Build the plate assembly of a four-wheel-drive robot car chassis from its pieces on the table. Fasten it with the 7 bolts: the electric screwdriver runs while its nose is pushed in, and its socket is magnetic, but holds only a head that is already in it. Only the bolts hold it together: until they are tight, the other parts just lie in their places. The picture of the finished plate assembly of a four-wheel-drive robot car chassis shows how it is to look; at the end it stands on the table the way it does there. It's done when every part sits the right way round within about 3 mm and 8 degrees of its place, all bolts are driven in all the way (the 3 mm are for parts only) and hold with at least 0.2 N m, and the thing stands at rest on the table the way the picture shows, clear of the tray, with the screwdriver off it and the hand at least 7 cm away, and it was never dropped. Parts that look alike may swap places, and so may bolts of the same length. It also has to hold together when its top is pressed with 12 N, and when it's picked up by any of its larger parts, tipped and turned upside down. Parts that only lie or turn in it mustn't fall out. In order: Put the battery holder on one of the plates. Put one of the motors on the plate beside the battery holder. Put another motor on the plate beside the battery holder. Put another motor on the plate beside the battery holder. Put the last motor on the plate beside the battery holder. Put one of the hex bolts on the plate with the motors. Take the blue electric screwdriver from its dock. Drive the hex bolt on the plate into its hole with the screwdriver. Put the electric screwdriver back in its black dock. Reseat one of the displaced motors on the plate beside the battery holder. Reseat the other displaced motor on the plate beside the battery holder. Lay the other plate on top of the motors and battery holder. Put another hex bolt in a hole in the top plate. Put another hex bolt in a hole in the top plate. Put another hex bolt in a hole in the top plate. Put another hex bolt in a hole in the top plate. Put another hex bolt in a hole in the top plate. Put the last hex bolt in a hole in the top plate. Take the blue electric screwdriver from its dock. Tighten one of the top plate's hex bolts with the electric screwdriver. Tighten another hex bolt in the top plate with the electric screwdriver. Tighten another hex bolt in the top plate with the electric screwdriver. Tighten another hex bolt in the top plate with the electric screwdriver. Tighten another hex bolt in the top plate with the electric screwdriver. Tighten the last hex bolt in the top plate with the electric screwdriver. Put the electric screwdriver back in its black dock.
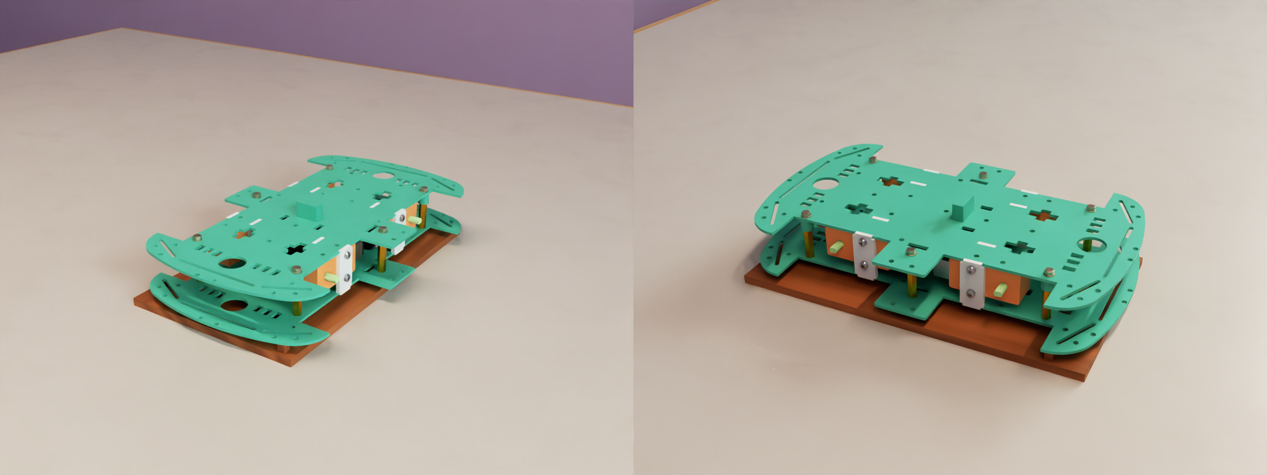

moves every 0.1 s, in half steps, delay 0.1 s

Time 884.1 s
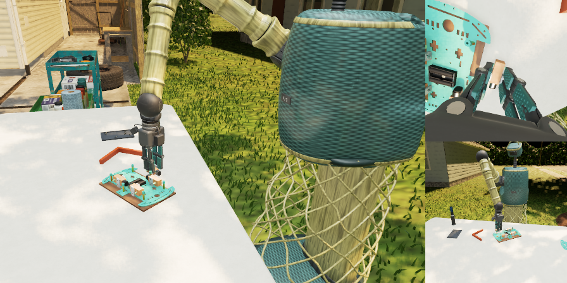C524 R447641512501600500562500579024e468477564

hold
hold
hold
hold
hold
hold
hold
hold
hold
hold
hold
hold
hold
hold
R500500500
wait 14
R500494500
R500488500
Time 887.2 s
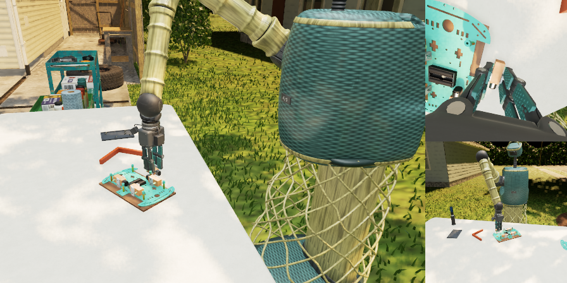C524 R447641512501600500562500579024e468477565

R500472503500502500500
R499456507500506500500
R495452520500512500500
R487458535500520500500
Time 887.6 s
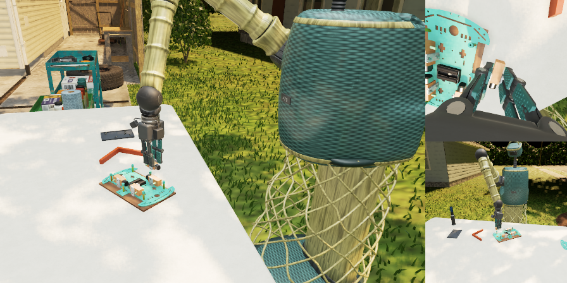C524 R447633515500600500565500576024e471471570

R484472545500528500500e512478543
R483484552500532500500
R483492555500536500500
R483490555500536500500
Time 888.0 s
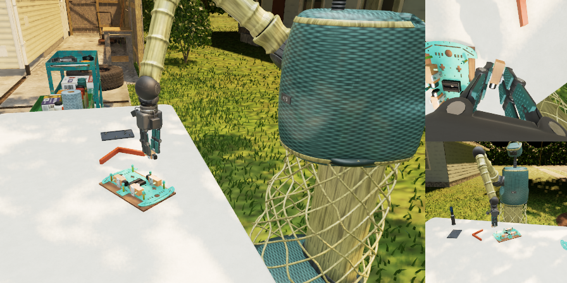C524 R443629525500600499581500559024e473467578

R483492557503536500500
R481494559503536500500
R479496559500538500500
R479496562500538500500
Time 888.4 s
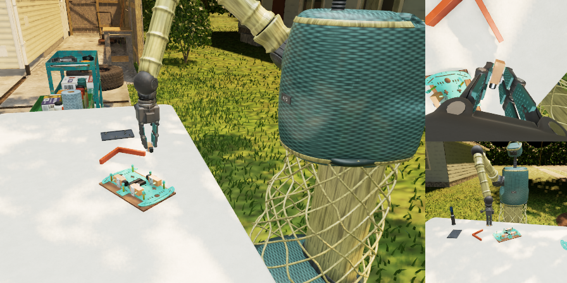C524 R439628536500600500593500538024e475465582

R480498563500538500500
R483498557501536501500
R483498555501536501500
R483500557500536500500
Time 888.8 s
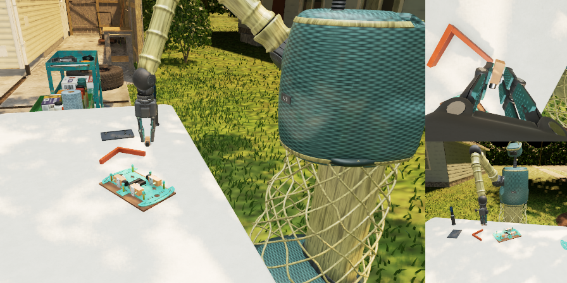C524 R435627551500600499600500507024e477463590

R483502560500538500500
R482506562501538499500
R480508558503536500500
R481510556501536501500
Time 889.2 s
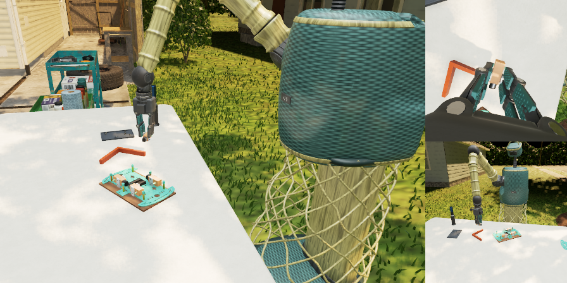C524 R431629564500600499598500479024e477464595

R483514555501534501500
R485522552500532500500
R488532543500526500500
R490538532500518500500
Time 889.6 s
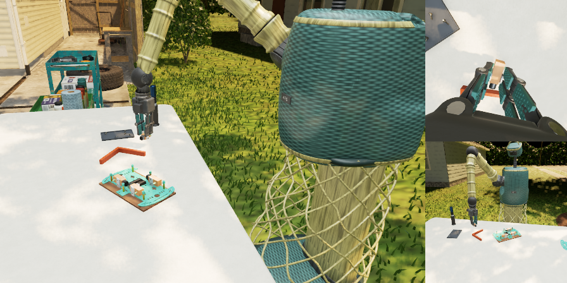C524 R427634575500600499590500457024e475468598

R496536516501510501500
R499530504
R500516497
R501506499
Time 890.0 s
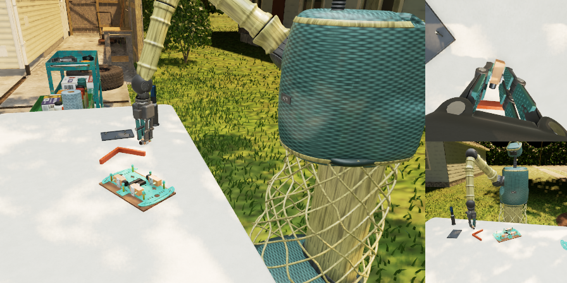C524 R427640577500600500588500453024e471472597

hold
hold
hold
hold
hold
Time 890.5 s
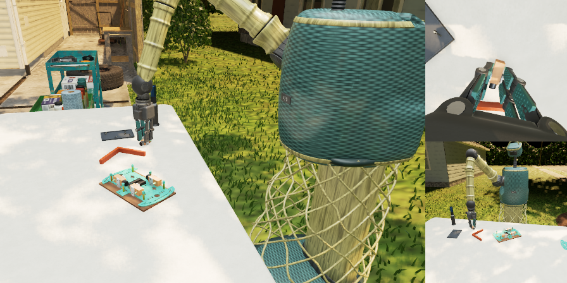C524 R427640577499600500588500453024e471472596

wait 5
R501500499
hold
R501502499
R501504499
hold
hold
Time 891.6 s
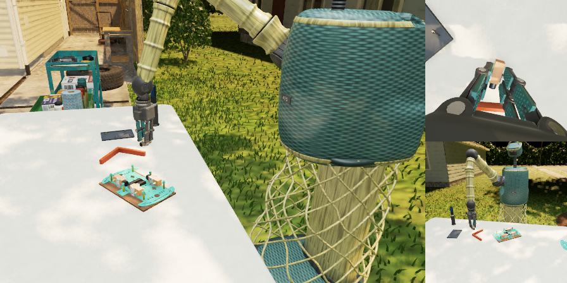C524 R427641577499600500588500453024e471473596

hold
R501500501
hold
hold
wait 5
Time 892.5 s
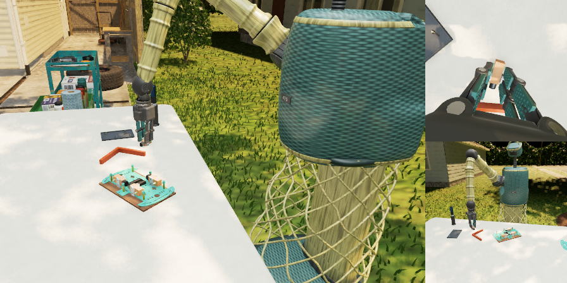C524 R427641577499600500588500453024e471473596

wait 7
R501500499
hold
hold
R501502499499500499500
hold
hold
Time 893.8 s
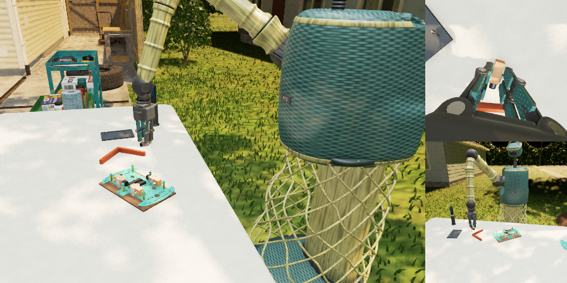C524 R427641577500600500588500453024e471473597

hold
hold
hold
hold
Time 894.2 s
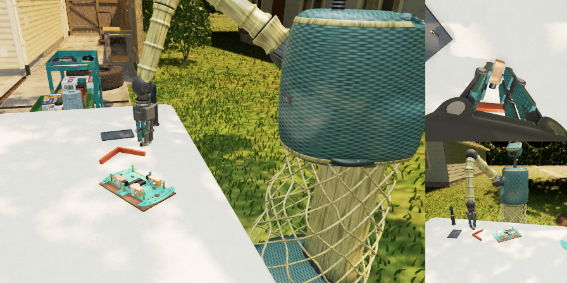C524 R427641577500600500588500453024e471473597

R501502499500500500514
R501502499500500500503
R501500499500500500505
hold
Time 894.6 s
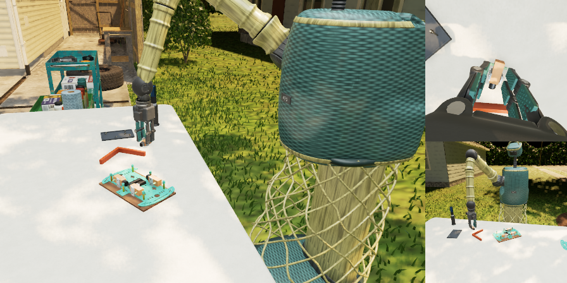C524 R427642577500600500588500453028e471473597

R500498500500500500505
hold
R500500500500500500503
hold
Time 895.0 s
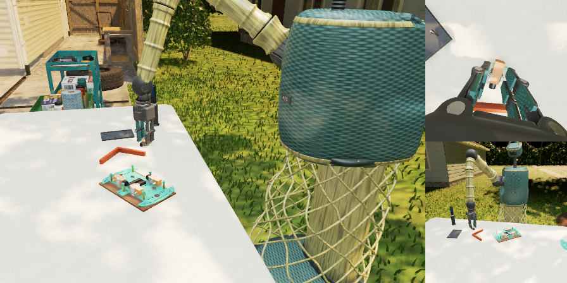C524 R427641577500600499588500453037e471473597

R501498499500500500519
R501498499
hold
hold
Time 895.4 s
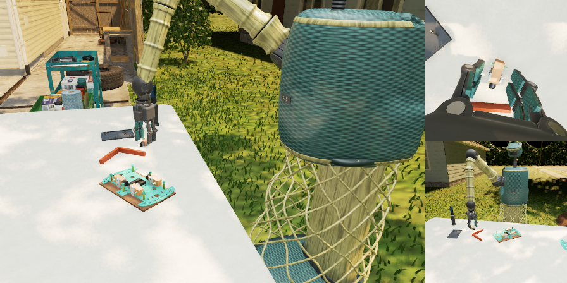C524 R427641577500600499588500453056e471473597

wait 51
R500494500
R500490500
R500480500
R501472499
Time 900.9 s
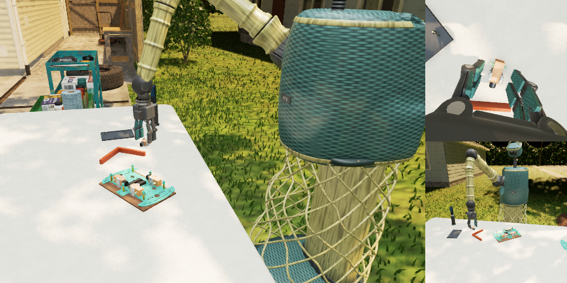C524 R427639577500600499588500453056e472471597

R501464499503500500500
R500462500504500498490e520476502
R498464496510500495500
R498470493517500491500
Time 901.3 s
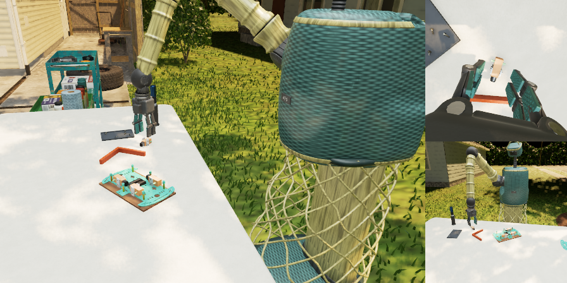C524 R427632577501600503588500453045e476466596

R495478487522500488500
R494484483528500485500
R494490486530500484500
R494494486532500483500
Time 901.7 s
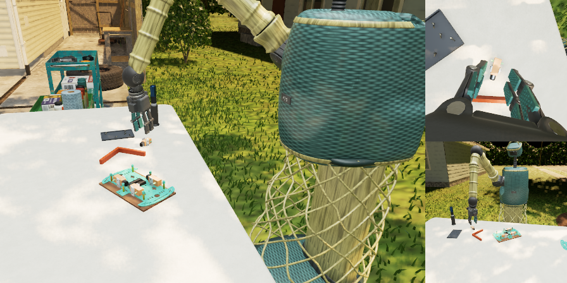C524 R426628574511597521588500453046e474466579

R495496487530500484500
R494498489530500484500
R494498489530500484500
R494500489530500484500
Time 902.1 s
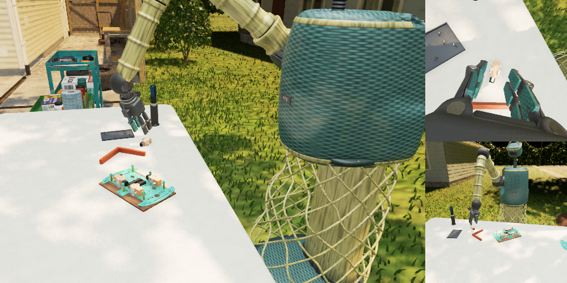C524 R425627572523588542588500453046e471473560

R494500489530500484500
R494500489530500484500
R494506489529500486500
R494512489526500486500
